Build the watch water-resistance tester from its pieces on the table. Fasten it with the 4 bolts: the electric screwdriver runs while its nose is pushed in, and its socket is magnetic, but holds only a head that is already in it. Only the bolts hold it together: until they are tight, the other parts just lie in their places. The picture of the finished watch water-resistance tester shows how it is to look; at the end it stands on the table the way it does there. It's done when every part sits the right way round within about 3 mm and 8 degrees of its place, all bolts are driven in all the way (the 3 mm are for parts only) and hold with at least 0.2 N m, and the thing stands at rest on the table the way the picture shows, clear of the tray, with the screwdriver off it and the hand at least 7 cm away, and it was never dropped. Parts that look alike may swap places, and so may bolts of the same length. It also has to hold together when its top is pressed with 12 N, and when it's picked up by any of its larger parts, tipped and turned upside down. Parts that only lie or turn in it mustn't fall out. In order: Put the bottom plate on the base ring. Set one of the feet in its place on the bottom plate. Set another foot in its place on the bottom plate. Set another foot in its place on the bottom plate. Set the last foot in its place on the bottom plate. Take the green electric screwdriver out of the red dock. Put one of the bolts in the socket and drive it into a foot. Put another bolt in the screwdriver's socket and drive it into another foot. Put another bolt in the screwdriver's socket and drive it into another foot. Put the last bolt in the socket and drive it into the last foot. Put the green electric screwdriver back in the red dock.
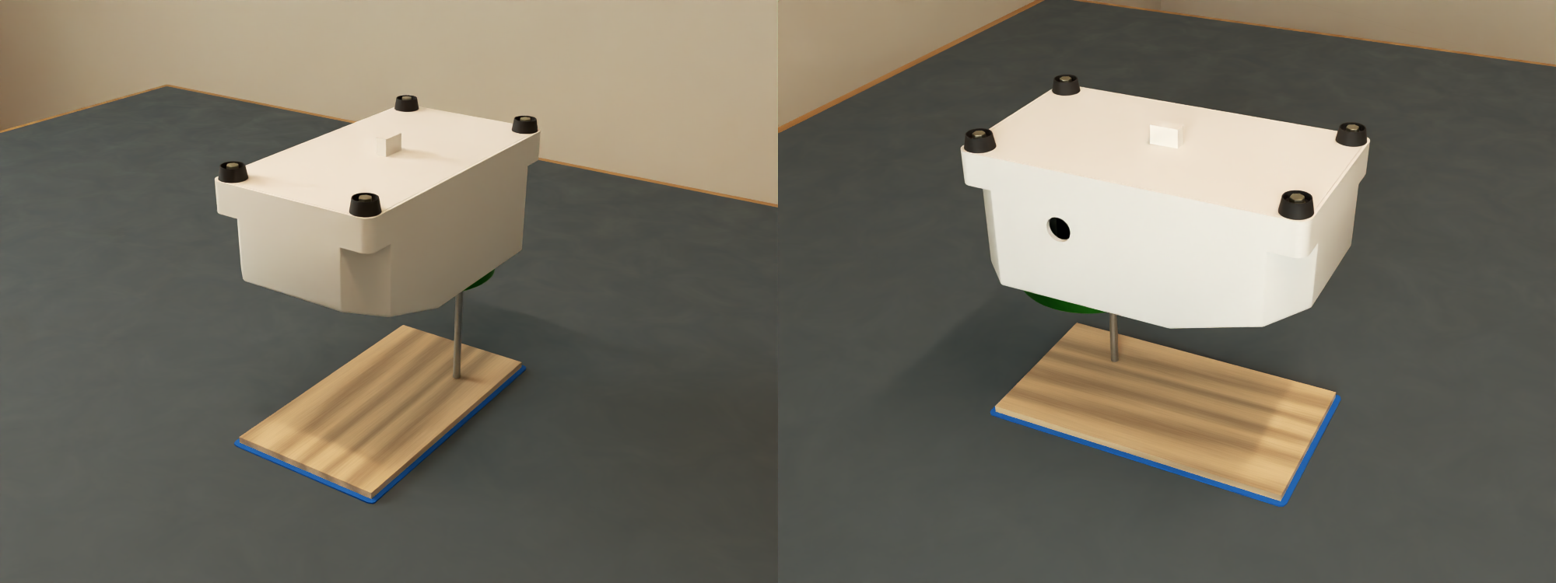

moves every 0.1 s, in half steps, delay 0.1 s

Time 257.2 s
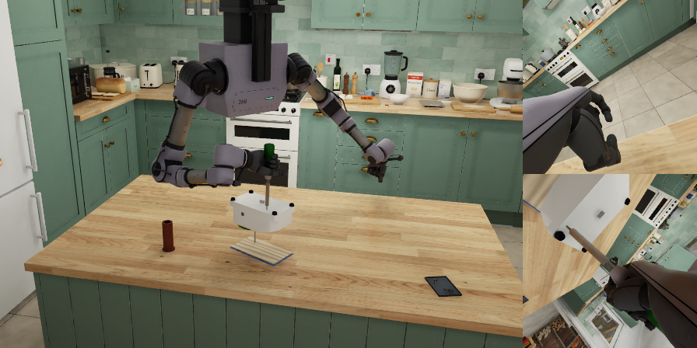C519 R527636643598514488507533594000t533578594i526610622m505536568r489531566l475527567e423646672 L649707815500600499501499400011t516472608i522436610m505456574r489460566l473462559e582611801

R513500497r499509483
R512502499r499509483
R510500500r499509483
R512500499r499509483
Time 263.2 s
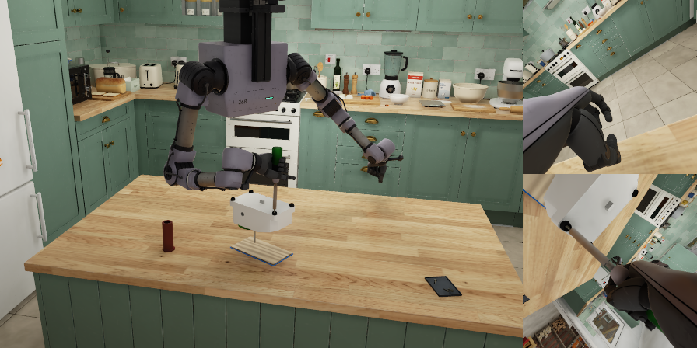C519 R533639642598514488507533594000t533578594i526610622m505536568r489531566l475527567e432649674 L650707815500600499501499400011t516472608i522436610m505456574r489460566l473462559e582612801

Rr499509483
Rr499509483
Rr499509483
Rr499509483
Rr499509483
Rr499509483
R503498500r499509483
Rr499509483
R500500500r499509483
Rr499509483
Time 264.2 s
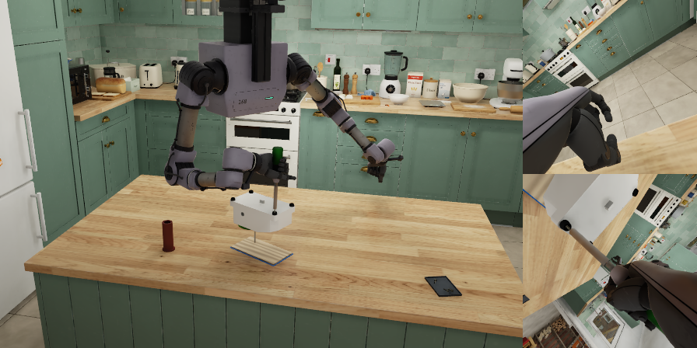C519 R534639642598514488507533594000t533578594i526610622m505536568r489531566l475527567e433649675 L650707815500600499501499400011t516472608i522436610m505456574r489460566l473462559e582611801

Rr499509483
Rm500507490r499509483
Rr499509483
Rr499509483
Rr499509483
Rr499509483
R498498501r499509483
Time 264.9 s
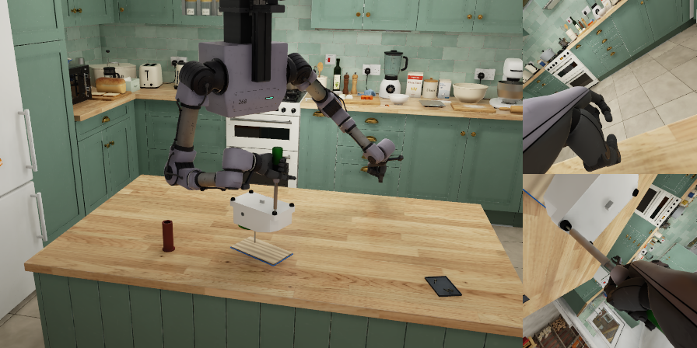C519 R534639642598514488507533594000t533578594i526610622m505536569r489531566l475527567e432649674 L650707815500600499501499400011t516472608i522436610m505456574r489460566l473462559e582612801

R498496501r499509483
R500500500r499509483
R502500499r499509483
Rr499509483
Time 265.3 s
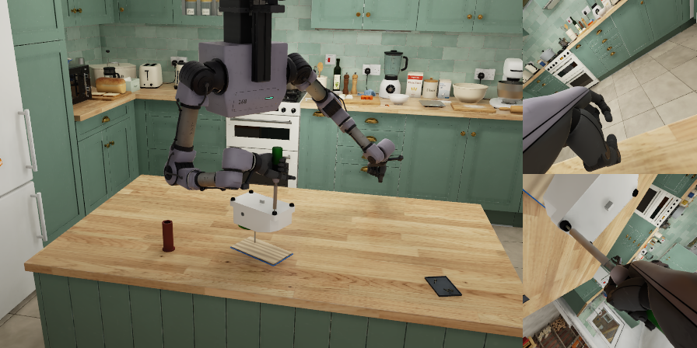C519 R534639642598514488507533594000t533578594i526610622m505536568r489531566l475527567e432649675 L650707815500600499501499400011t516472608i522436610m505456574r489460566l473462559e582611801

Rr499509483
Rr499509483
Rr499509483l498511478
Rr499509483
Rr499509483
R498496501r499509483
Rr499509483
R497498500r499509483
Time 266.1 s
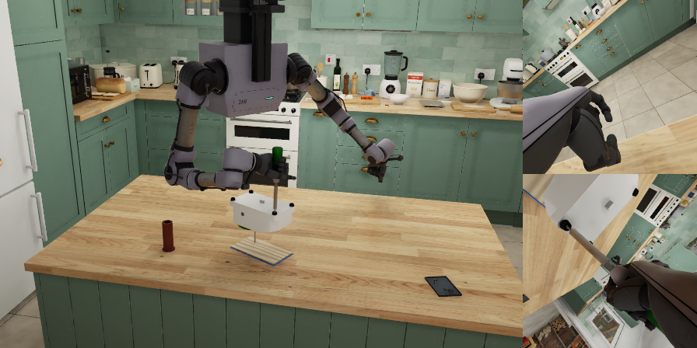C519 R534639642598514488507533594000t533578594i526610622m505536568r489531566l475527567e432649675 L650707815500600499501499400011t516472608i522436610m505456574r489460566l473462559e582611801

Rr499509483
R499500498r499509483
R499500498r499509483
Rr499509483
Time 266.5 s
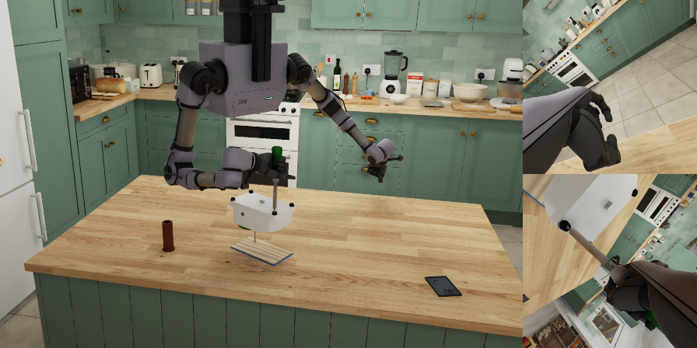C519 R533639642598514488507533594000t533578594i526610622m505536568r489531566l475527567e432649674 L650707815500600499501499400011t516472608i522436610m505456574r489460566l473462559e582611801

Rr499509483
R500502500r499509483
Rr499509483
R500502500r499509483
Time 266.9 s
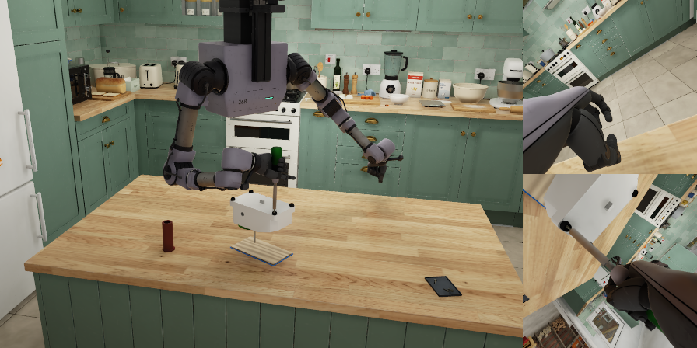C519 R533639642598513488507533594000t533578594i526610622m505536568r489531566l475527567e432649674 L650707815500600499501499400011t516472608i522436610m505456574r489460566l473462559e582611801

R499502498r499509483
R499504498r499509483
Rr499509483
R500500500r499509483
Rr499509483
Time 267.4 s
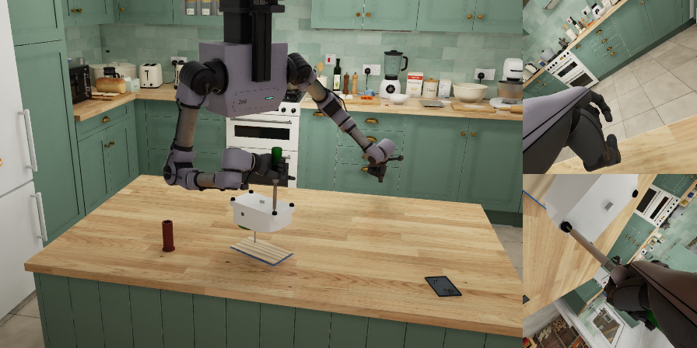C519 R533639642598514488507533594000t533578594i526610622m505536568r489531566l475527567e432649674 L650707815500600499501499400011t516472608i522436610m505456574r489460566l473462559e582612801

Rr499509483
Rr499509483
Rr499509483
Rr499509483
Rr499509483
R500496500r499509483
R500488500r499509483
R495484504r499509483
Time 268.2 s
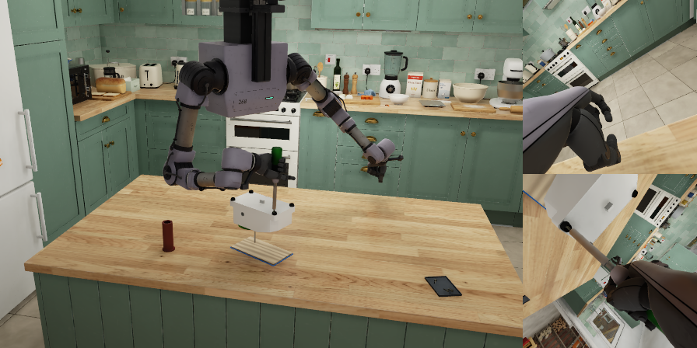C519 R533639642598514488507533594000t533578594i526610622m505536568r489531566l475527567e431649674 L650707815500600499501499400011t516472608i522436610m505456574r489460566l473462559e582612801

R486486508r499509483
R480492513r499509483
R476494514r499509483
R479496512r499509483l498511479
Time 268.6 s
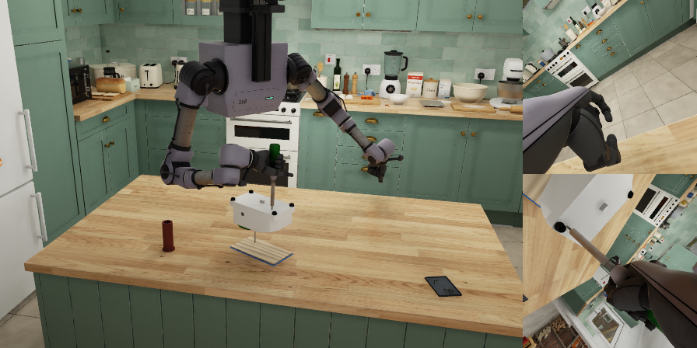C519 R531636644598514488507533594000t533578594i526610622m505536568r489531566l475527567e428648674 L650707815500600499501499400011t516472608i522436610m505456574r489460566l473462559e582611801

R488496507r499509483
Rr499509483
Rr499509483
R500500500r499509483
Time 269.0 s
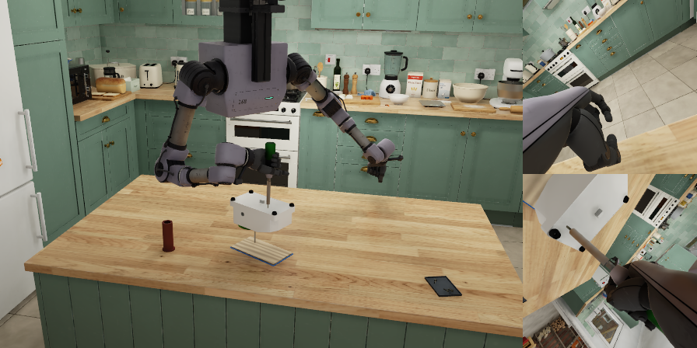C519 R528636645598514488507533594000t533578594i526610622m505536568r489531566l475527567e424647674 L650707815500600499501499400011t516472608i522436610m505456574r489460566l473462559e582611801

Rr499509483
Rm500507489r499509483
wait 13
R505500496
R508500494
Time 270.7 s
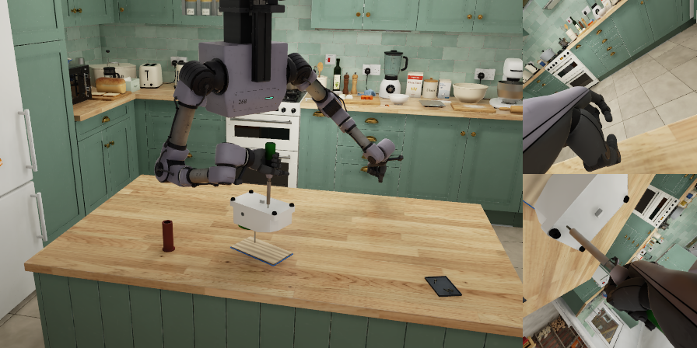C519 R528636645598514488507533594000t533578594i526610622m505536568r489531566l475527567e424647674 L650707815500600499501499400011t516472608i522436610m505456574r489460566l473462559e582611801

R511500494
R511502494
R511502494
R509502493
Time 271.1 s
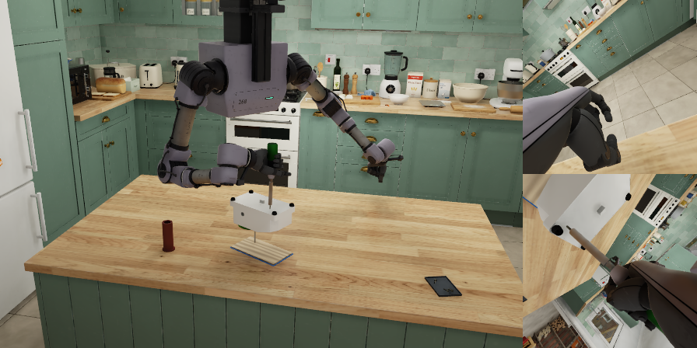C519 R530636644598513488507533594000t533578594i526610622m505536568r489531566l475527567e427648674 L650707815500600500501500400011t516472608i522436610m505456574r489460566l473462559e582611801

R509502493
R511502494
R509504495
R508506497
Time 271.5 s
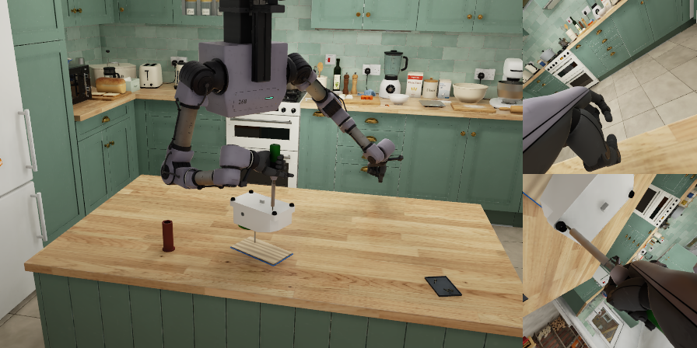C519 R532637643598513488507533594000t533578594i526610622m505536568r489531566l475527567e430649674 L650707815500600500501500400011t516472608i522436610m505456574r489460566l473462559e582611801

R505506496
R505506496
hold
R500504500
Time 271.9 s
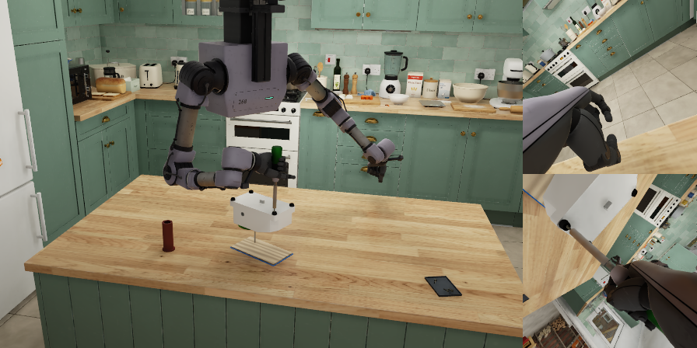C519 R533638642598513488507533594000t533578594i526610622m505536568r489531566l475527567e432649674 L650707815500600499501499400011t516472608i522436610m505456574r489460566l473462559e582611801

hold
R498502501l498511478
R500502500
hold
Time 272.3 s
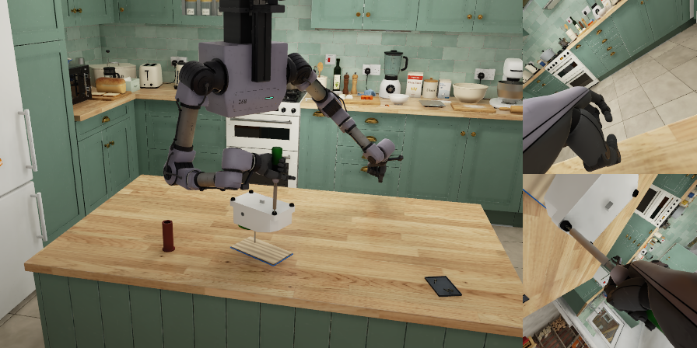C519 R533639642598513488507533594000t533578594i526610622m505536568r489531566l475527567e432649674 L650707815500600499501499400011t516472608i522436610m505456574r489460566l473462559e582611801

R499502498
R499502498
hold
R502502499
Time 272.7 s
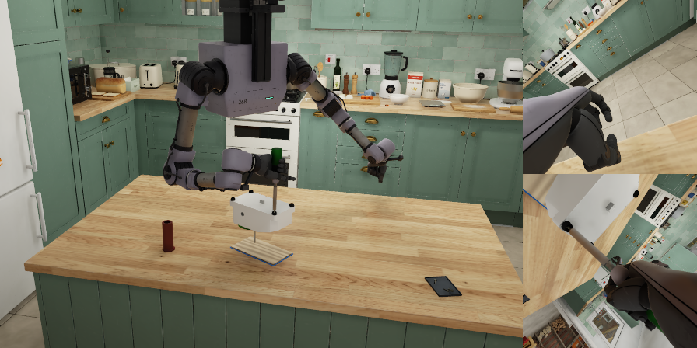C519 R533640642598514488507533594000t533578594i526610622m505536568r489531566l475527567e431649674 L650707815500600499501499400011t516472608i522436610m505456574r489460566l473462559e582611801

R500502500
R500502500
hold
R500502500
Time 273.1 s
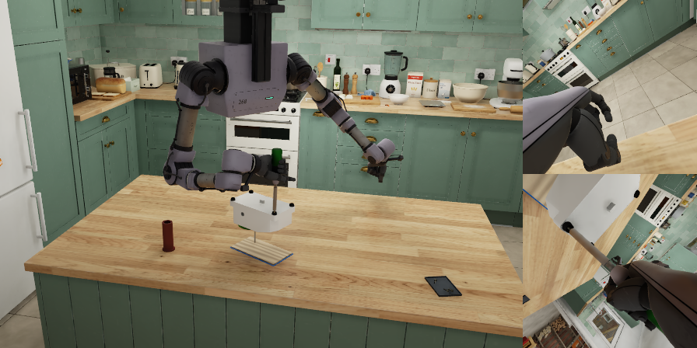C519 R533640642598514488507533594000t533578594i526610622m505536568r489531566l475527567e432649675 L650707815500600499501499400011t516472608i522436610m505456574r489460566l473462559e582611801

R500504500
R500500500
hold
hold
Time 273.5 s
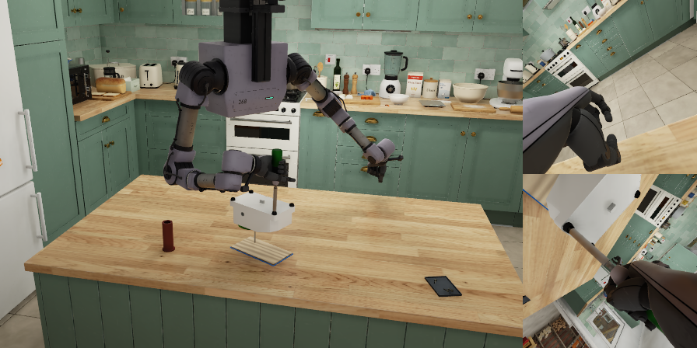C519 R533640642598514488507533594000t533578594i526610622m505536568r489531566l475527567e432649675 L650707815500600499501499400011t516472608i522436610m505456574r489460566l473462559e582612801

hold
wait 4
R500498500r499509484l498511479
R500496500
hold
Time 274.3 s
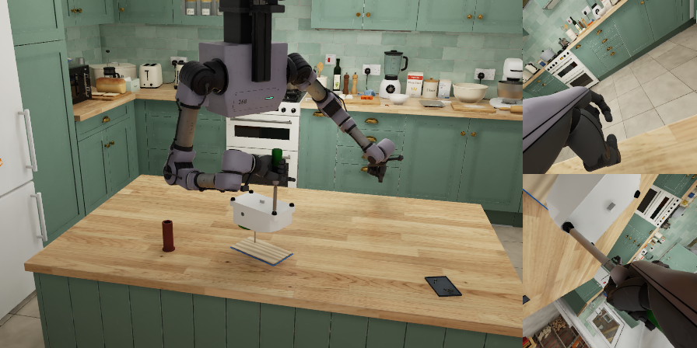C519 R533640642598514488507533594000t533578594i526610622m505536568r489531566l475527567e432649675 L650707815500600499501499400011t516472608i522436610m505456574r489460566l473462559e582611801

R501498502
hold
R500500500
R499502498
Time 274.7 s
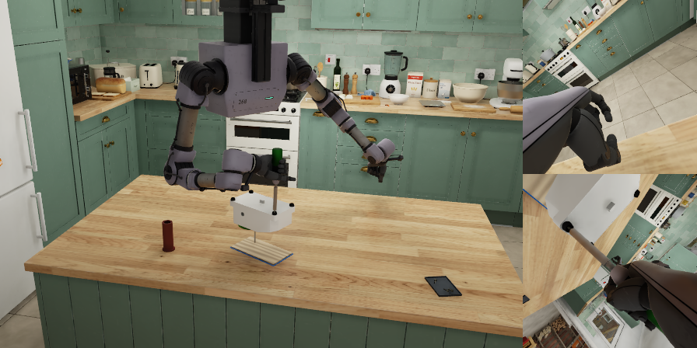C519 R533640642598514488507533594000t533578594i526610622m505536568r489531566l475527567e432649675 L650707815500600500501500400011t516472608i522436610m505456574r489460566l473462559e582611801

hold
R500504500
R500500500500500500500
Rr499509483
Rr499509483
Rr499509483
Rr499509483
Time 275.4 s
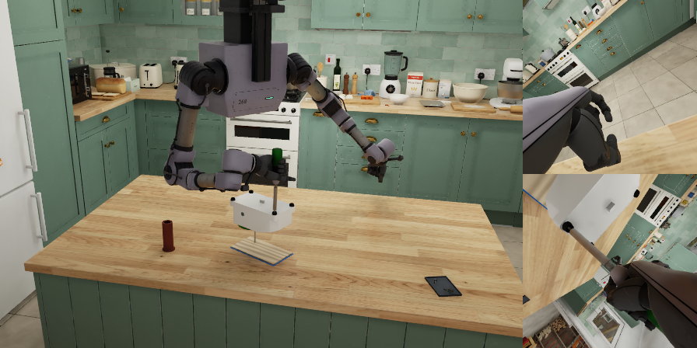C519 R533640642598514488507533594000t533578594i526610622m505536568r489531566l475527567e432649675 L650707815500600499501499400011t516472608i522436610m505456574r489460566l473462559e582612801

Rr499509483
Rr499509483
Rr499509483
R500498500r499509483
R502498499r499509483
R500500500r499509483
Rr499509483
Rr499509483
Rr499509483
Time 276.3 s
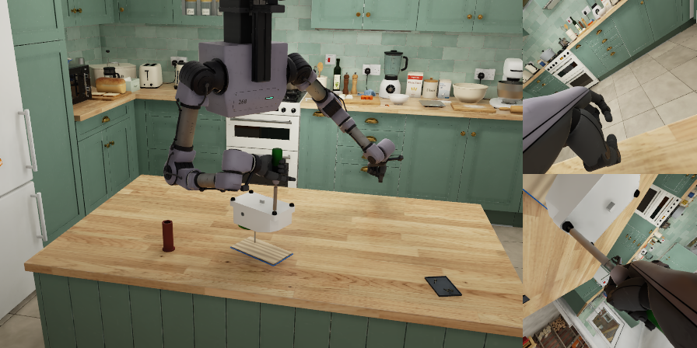C519 R533640642598514488507533594000t533578594i526610622m505536568r489531566l475527567e432649675 L650707815500600499501499400011t516472608i522436610m505456574r489460566l473462559e582611801

Rr499509483
Rr499509483
Rr499509483
R500498500r499509483
Rr499509483
R500500500r499509483
R500500500r499509483
Rr499509483
Rr499509483
Rr499509483
Rr499509483
Rr499509483
R500498500r499509483
R500496500r499509483
R499496498r499509483
R500500500r499509483
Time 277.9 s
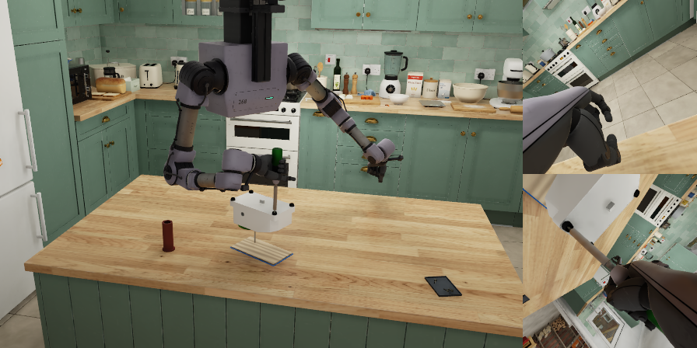C519 R533640642598513488507533594000t533578594i526610622m505536568r489531566l475527567e432649675 L650707815500600499501499400011t516472608i522436610m505456574r489460566l473462559e582612801

R501500502r499509483
Rr499509483
R500498500r499509483
Rr499509483
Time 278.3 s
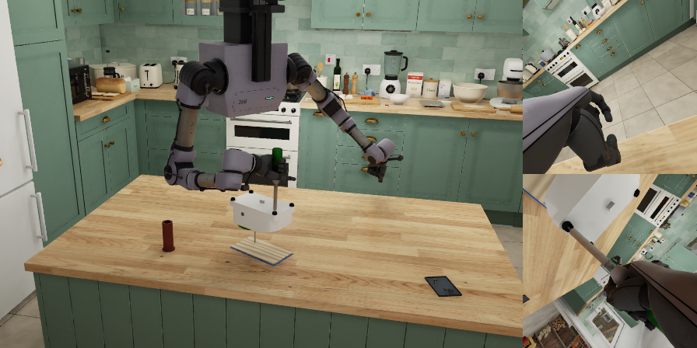C519 R533640642598513488507533594000t533578594i526610622m505536568r489531566l475527567e432649675 L650707815500600499501499400011t516472608i522436610m505456574r489460566l473462559e582611801

Rr499509483
Rr499509483
Rr499509483
R499498498r499509483l498511478
R499496498r499509483l498511478
R499496498r499509483
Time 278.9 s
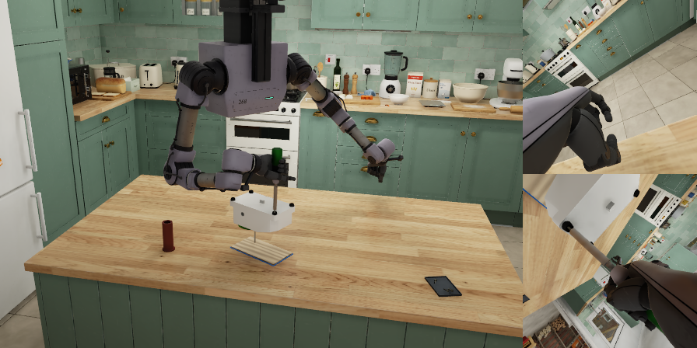C519 R533640642598513488507533594000t533578594i526610622m505536568r489531566l475527567e432649675 L650707815500600499501499400011t516472608i522436610m505456574r489460566l473462559e582611801

R499498498r499509483
R499500498r499509483
Rr499509483
R500502500r499509483
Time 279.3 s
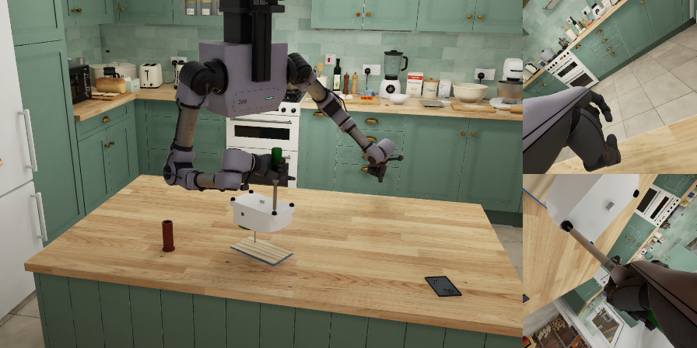C519 R533639642598513488507533594000t533578594i526610622m505536568r489531566l475527567e431649674 L650707815500600499501499400011t516472608i522436610m505456574r489460566l473462559e582611801

R500504500r499509483
Rr499509483
R500502500r499509483
R500502500r499509483
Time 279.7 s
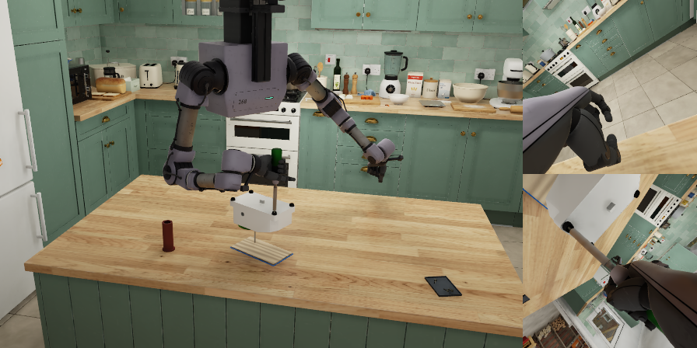C519 R533640642598513488507533594000t533578594i526610622m505536568r489531566l475527567e431649674 L650707815500600499501499400011t516472608i522436610m505456574r489460566l473462559e582611801

R498504501r499509483
Rr499509483
R500504500r499509483
R500504500r499509483
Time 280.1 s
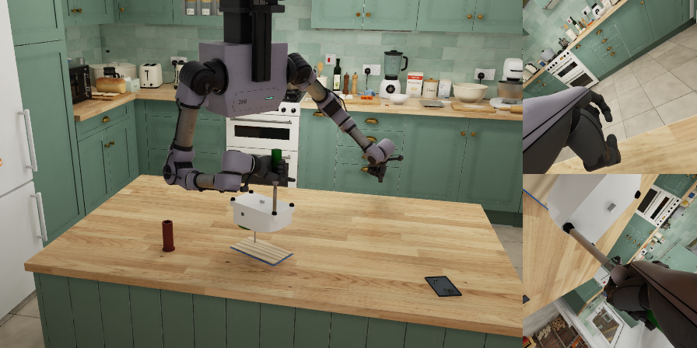C519 R533641642598513488507533594000t533578594i526610622m505536568r489531566l475527567e431649675 L650707815500600499501499400011t516472608i522436610m505456574r489460566l473462559e582611801

R500504500r499509483
R500504500r499509483l498511479
R500500500500500500500r499509483
Rr499509483
Rr499509483
Rr499509483
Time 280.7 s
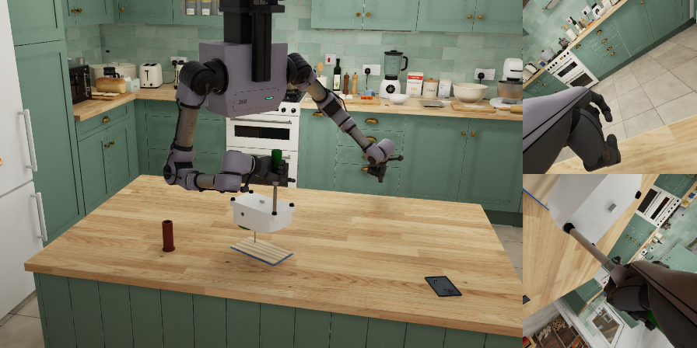C519 R533641642598513488507533594000t533578594i526610622m505536568r489531566l475527567e431649675 L650707815500600499501499400011t516472608i522436610m505456574r489460566l473462559e582612801

Rr499509483
Rr499509483
Rr499509483
R500500500501500502500r499509483
R500504500r499509483
R500506500r499509483
R498510501r499509483
R498510501r499509483
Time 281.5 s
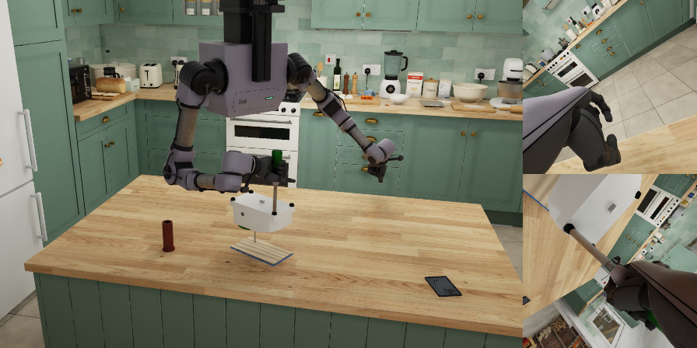C519 R533642642598514488507533594000t533578594i526610622m505536568r489531566l475527567e431649675 L650707815500600499501499400011t516472608i522436610m505456574r489460566l473462559e582611801

Rr499509483
R498506501r499509483
R498508501r499509483
Rr499509483
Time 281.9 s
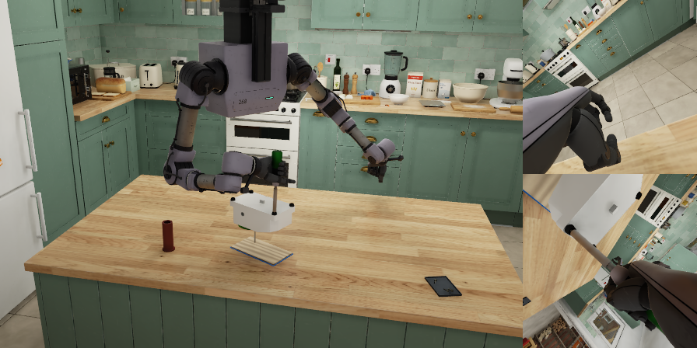C519 R533642642598514488507533594000t533578594i526610622m505536568r489531566l475527567e431649675 L650707815500600499501499400011t516472608i522436610m505456574r489460566l473462559e582612801

Rr499509483
R498506501r499509483
R498508501r499509483
Rr499509483
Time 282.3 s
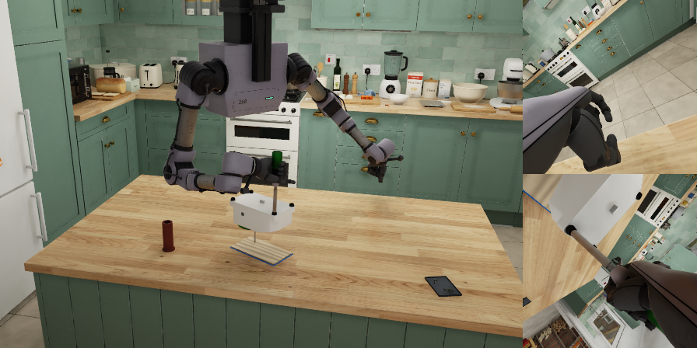C519 R533643642598514488507533594000t533578594i526610622m505536568r489531566l475527567e432649675 L650707815500600499501499400011t516472608i522436610m505456574r489460566l473462559e582612801

Rr499509483
R497508502r499509483
Rr499509483
Rr499509483
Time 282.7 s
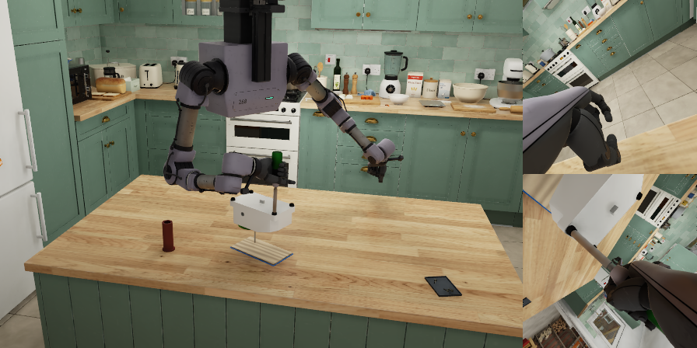C519 R533643642598514488507533594000t533578594i526610622m505536568r489531566l475527567e431649675 L650707815500600499501499400011t516472608i522436610m505456574r489460566l473462559e582612801

R498508501r499509483
Rr499509483
Rr499509483
Rr499509483
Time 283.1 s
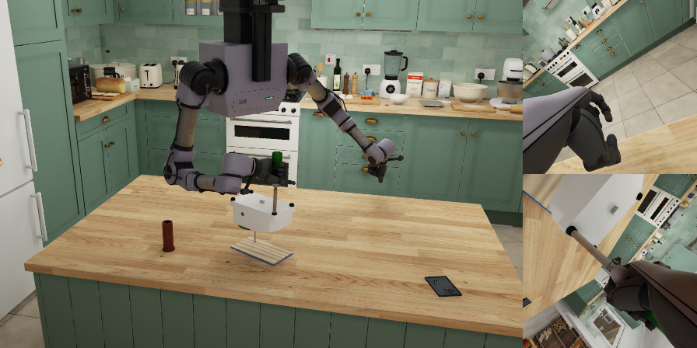C519 R533643642598515488507533594000t533578594i526610622m505536568r489531566l475527567e431649675 L650707815500600499501499400011t516472608i522436610m505456574r489460566l473462559e582612801

R497508502r499509483
Rr499509483
Rr499509483
R498508501r499509483
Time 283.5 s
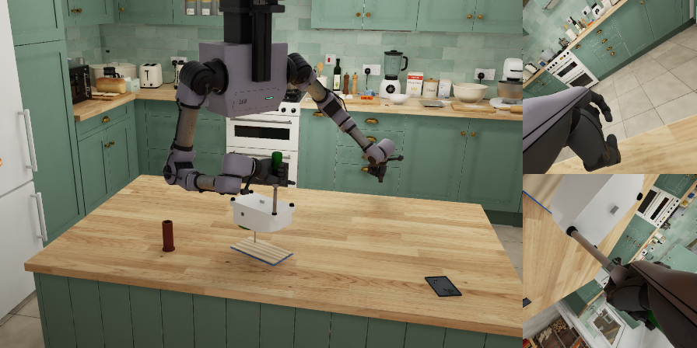C519 R533643642598515488507533594000t533578594i526610622m505536568r489531566l475527567e431649675 L650707815500600499501499400011t516472608i522436610m505456574r489460566l473462559e582612801

Rr499509483
Rr499509483
R498508504r499509483
Rr499509483
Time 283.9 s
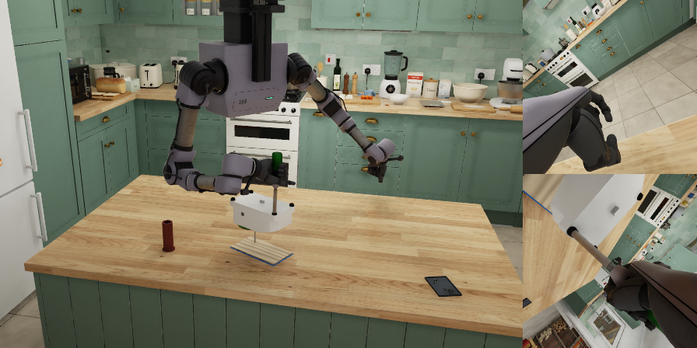C519 R533644641598515488507533594000t533578594i526610622m505536568r489531566l475527567e431649675 L650707815500600499501499400011t516472608i522436610m505456574r489460566l473462559e582612801

Rr499509483
R498508501r499509483
Rr499509483
R497508502r499509483
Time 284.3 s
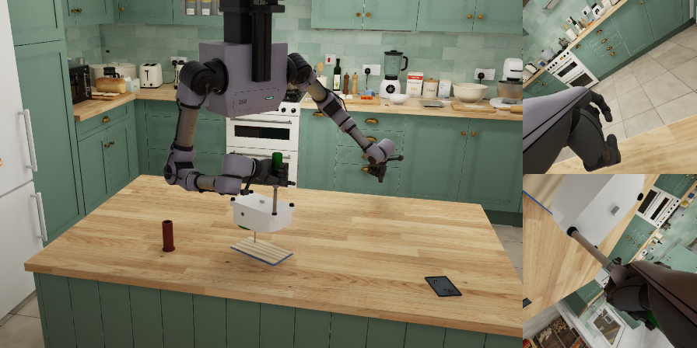C519 R533644642598515488506533594000t533578594i526610622m505536569r489531566l475527567e432649676 L650707815500600499501499400011t516472608i522436610m505456574r489460566l473462559e582611801

Rr499509483
Rr499509484l498510478
Rr499509484l498510478
Rl498510478
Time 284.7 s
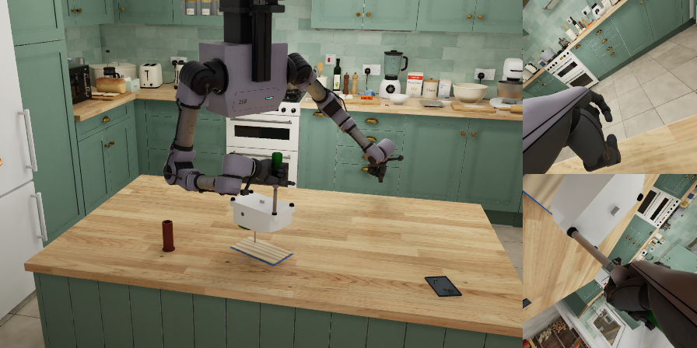C519 R533644642598515488506533594000t533578594i526610622m505536569r490531565l475528567e431649676 L650707815500600499501499400011t516472608i522436610m505456574r489460566l473462559e582612801

Rl498510478
R498506501r499510485l498510478
R498496501r499510485l498510478
R494486502r499510485l498510478
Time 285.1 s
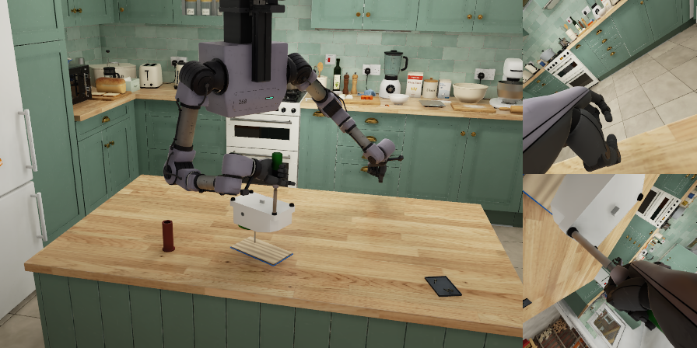C519 R533644642598515488506533594000t533578594i526610622m505536569r490531565l475527567e431649676 L650707815500600499501499400011t516472608i522436610m505456574r489460566l473462559e582612801

R488482507r499510485l498510478
R480480513r499510485l498510478
R472486517r499510485l498510478
R474492515l498510478
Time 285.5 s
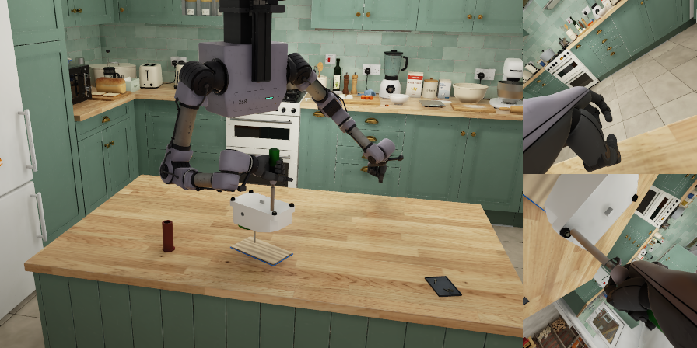C519 R530640643598514488507533594000t533578594i526610622m505536568r490531565l475527567e428648675 L650707815500600499501499400011t516472608i522436610m505456574r489460566l473462559e582611801

R485496510r499510486l498510478
Rr499510486
Rr499510486
Rr499510486
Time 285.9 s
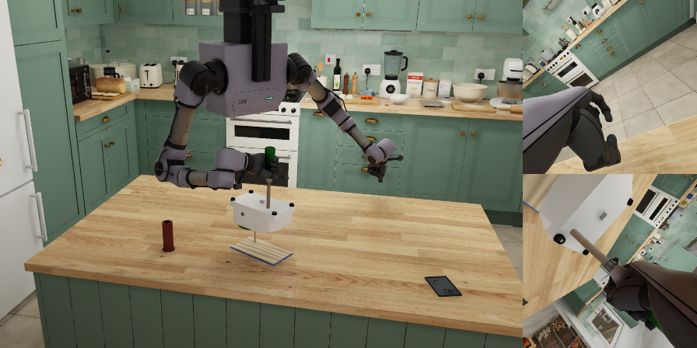C519 R528640645598513488507533594000t533578594i526610622m505536568r490531565l475528567e423647676 L650707815500600499501499400011t516472608i522436610m505456574r489460566l473462559e582611801

Rr499510486
Rr499510486l498510477
Rl498510477
Rl498510477
Rr499510486l498510477
Rr499510486l498510477
Rr499510486l498510477
Rr499510486l498510477
Rr499510486l498510477
Rr499510486l498510477
Rr499510486l498510477
Rr499510486l498510477
Rr499510486l498510477
Rm501506488r499510486l498510477
Rr499510486l498510477
Rr499510486l498510477
Rl498510477
Rm501507490l498510477
Rl498510477
Rl498510477
Rl498510477
R500498500500500503500l498510477
Rr499510487l498510477
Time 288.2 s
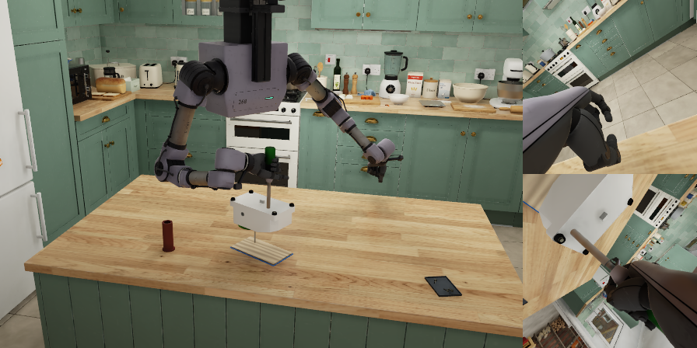C519 R528640645598513488507533594000t533578594i526610622m505536567r490531565l475527567e424647676 L650707815500600499501499400011t516472608i522436610m505456574r489460566l473462559e582611801

Rl498510477
Rm501508491l498510477
Rl498510477
Rl498510477
Rl498510477
Rl498510477
Rl498510477
Rl498510477
Rl498510477
Rl498510477
Rl498510477
Rr499510486l498510477
Rr499510486l498510477
Rr499510486l498510477
Rr499510486l498510477
Rr499510486l498510477
Rr499510486l498510477
Rr499510486l498510477
Rr499510486l498510477
Rr499510486l498510477
Rr499510486l498510477
Rr499510486l498510477
Rm501507489r499510486l498510477
Rl498510477
Rl498510477
Rl498510477
Rl498510477
